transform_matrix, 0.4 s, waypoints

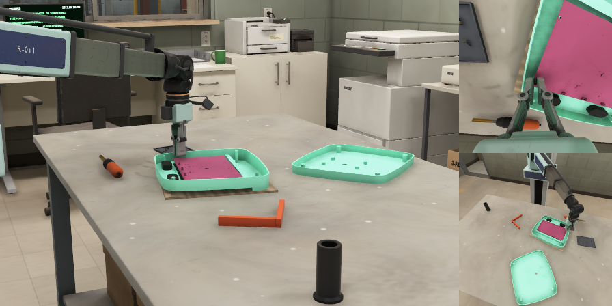R 659 455 53, 0 0 -100, 16 -99 0, 6. Base. Camera 56 -1239 473, 40 89 -23, 91 -41 -1
matrix: 0.988 0.155 0.000 0.659 0.155 -0.988 0.000 0.455 0.000 0.000 -1.000 0.053; gripper: 0.006
base: 0.000 0.000 0.000

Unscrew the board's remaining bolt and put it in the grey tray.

matrix: 0.991 0.134 -0.001 0.660 0.134 -0.991 0.000 0.457 -0.001 0.000 -1.000 0.085; gripper: 0.000
